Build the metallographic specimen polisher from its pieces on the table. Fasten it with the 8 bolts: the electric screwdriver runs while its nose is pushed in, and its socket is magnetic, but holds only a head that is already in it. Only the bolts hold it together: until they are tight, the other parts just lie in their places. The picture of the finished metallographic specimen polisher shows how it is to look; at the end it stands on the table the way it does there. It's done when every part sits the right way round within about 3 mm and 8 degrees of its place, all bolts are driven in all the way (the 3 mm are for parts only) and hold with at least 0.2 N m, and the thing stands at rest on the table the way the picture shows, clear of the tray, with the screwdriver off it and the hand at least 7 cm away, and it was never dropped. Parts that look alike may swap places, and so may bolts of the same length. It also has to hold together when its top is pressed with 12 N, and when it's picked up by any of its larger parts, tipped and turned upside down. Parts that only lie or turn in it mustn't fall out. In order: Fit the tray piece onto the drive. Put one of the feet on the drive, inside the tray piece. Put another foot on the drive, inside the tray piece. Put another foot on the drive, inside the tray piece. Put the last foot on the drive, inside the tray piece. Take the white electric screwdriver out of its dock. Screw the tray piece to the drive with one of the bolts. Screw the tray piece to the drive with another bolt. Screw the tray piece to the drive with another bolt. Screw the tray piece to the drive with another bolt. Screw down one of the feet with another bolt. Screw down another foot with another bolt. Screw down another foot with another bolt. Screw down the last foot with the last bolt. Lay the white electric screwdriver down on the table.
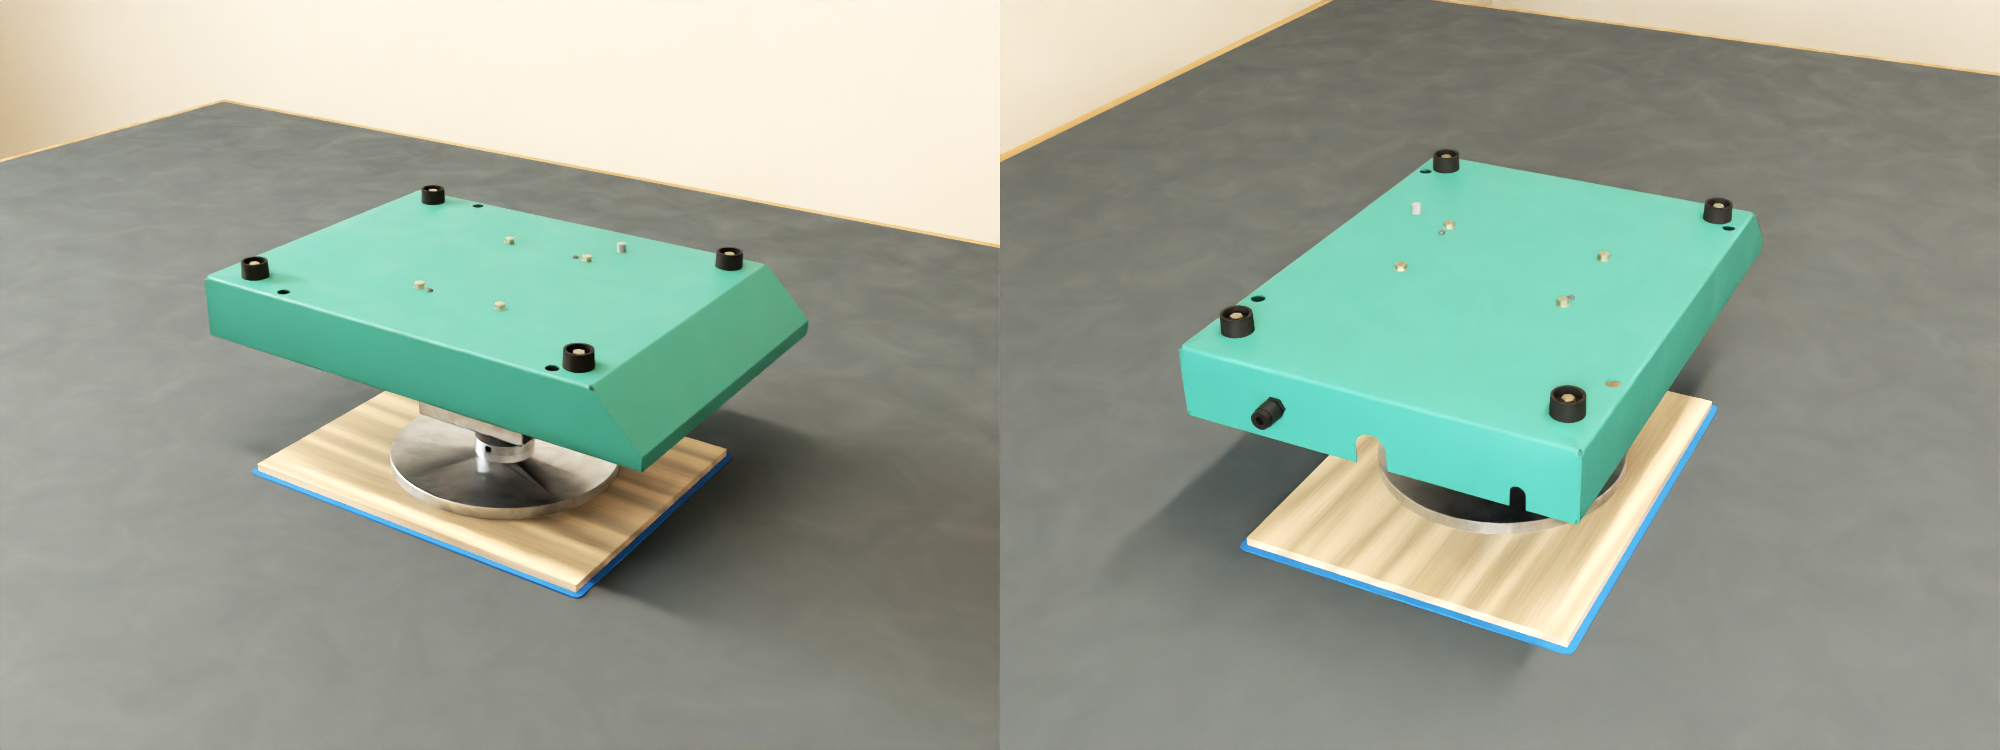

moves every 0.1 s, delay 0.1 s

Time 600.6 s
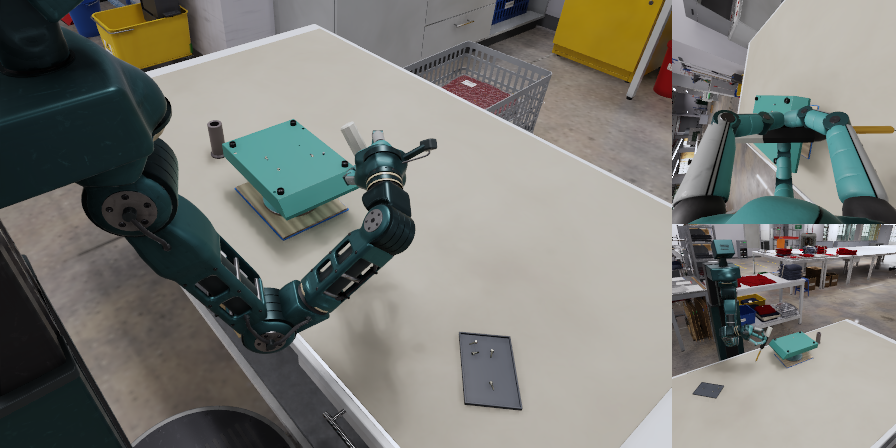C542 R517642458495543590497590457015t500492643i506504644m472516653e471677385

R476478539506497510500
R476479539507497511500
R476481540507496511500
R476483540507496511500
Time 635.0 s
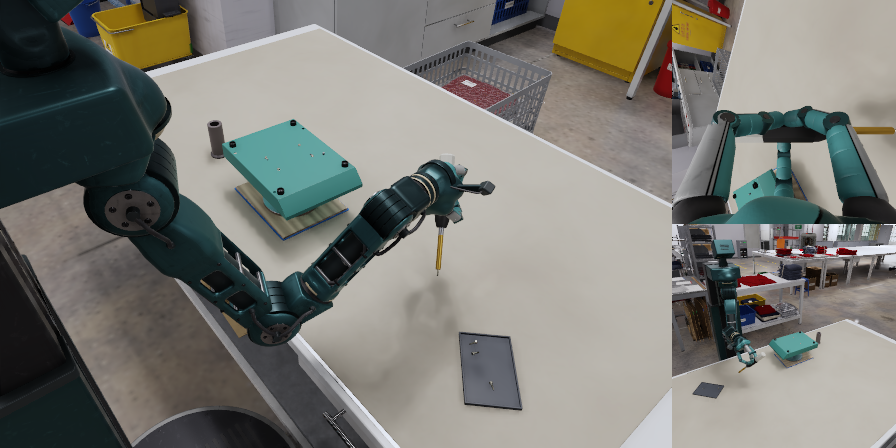C542 R554656446545565561450575457016t500492643i506504644m472516653e473676388

R479481540510488500500
R478480539510488500500
R477480538510489500500
R476481537509489500500
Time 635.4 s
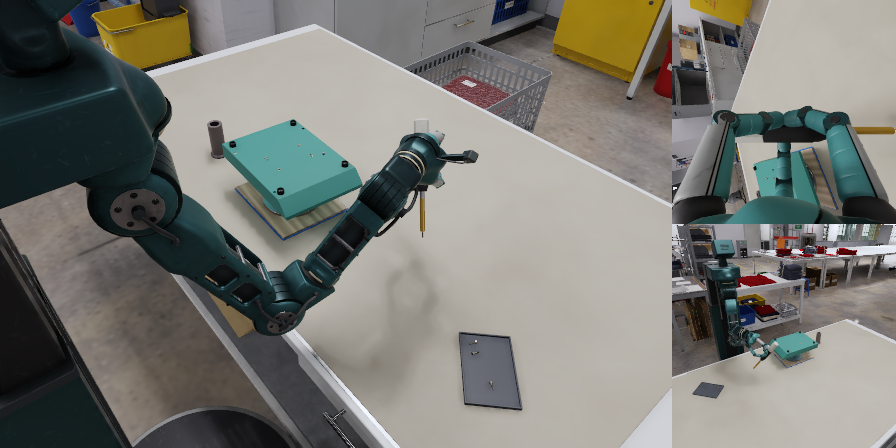C542 R545647464533555577458581460016t500492643i506504644m472516653e474675393

R475481536509488501500
R473481536509488501500
R472481535508488501500
R470481534508488501500
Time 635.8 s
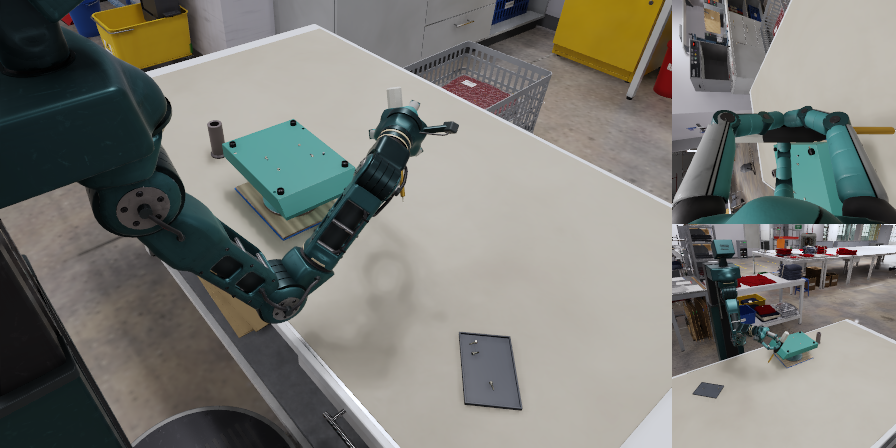C542 R533639481518544588463586464016t500492643i506504644m472516653e474673398

R468481533508488502500
R466484531508488502500
R464487528508488502500
R461490526507488502500
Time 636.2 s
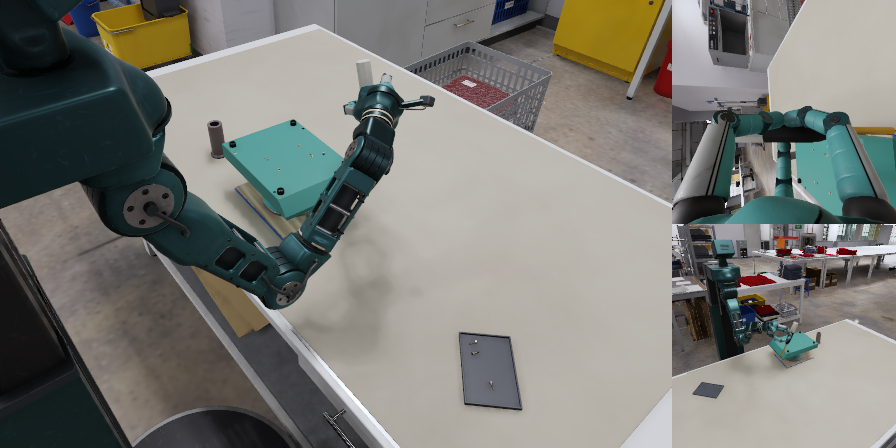C542 R518632495500534594468589468016t500492643i506504644m472516653e473671405

R458492523507488503500
R457494521507488504500
R455495518506488504500
R454496515505488504500
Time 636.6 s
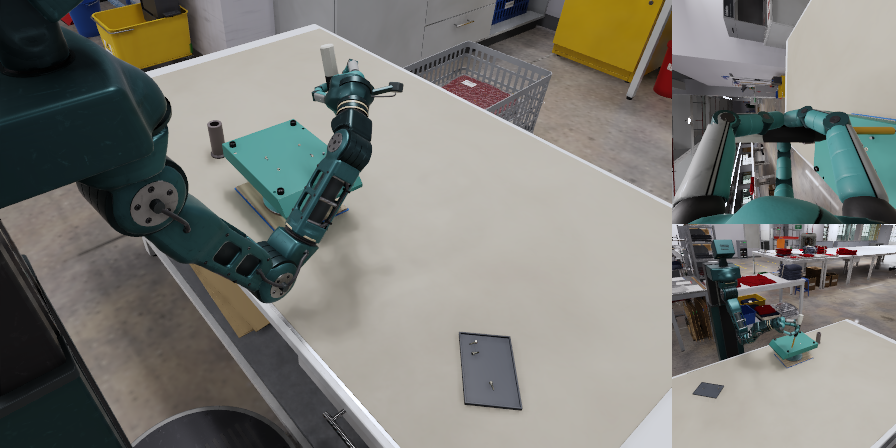C542 R499628505482524595469591471016t500492643i506504644m472516653e469672409

R453496512505488505500
R453496509505488505500
R452496506504489505500
R451496505503489505500
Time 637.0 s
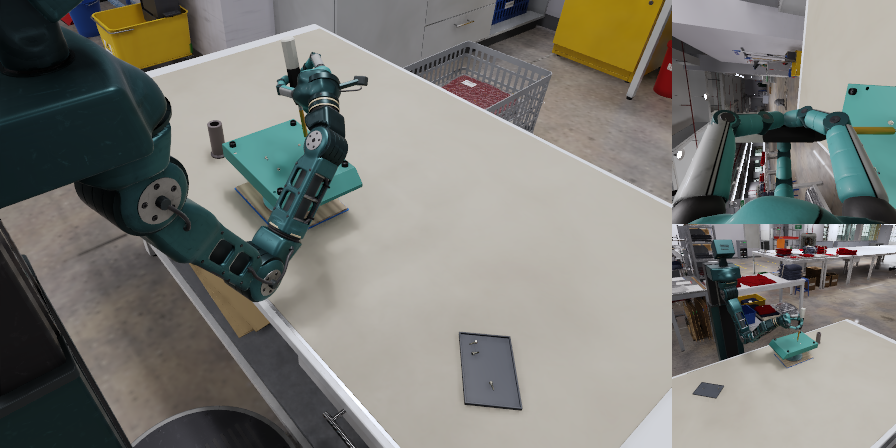C542 R478627510464515592468590472016t500492643i506504644m472516653e463674410

R450496505503489506500
R451495504503489506500
R454496502503489505500
R460497501503490504500
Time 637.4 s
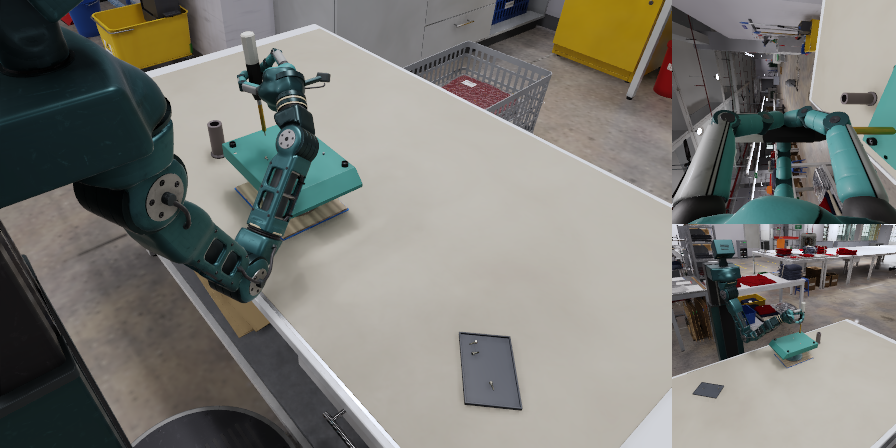C542 R456625512448508585465589471016t500492643i506504644m472516653e456675411

R467501500502492504500
R474504500501494503500
R482507500501496502500
R491508499501497501500
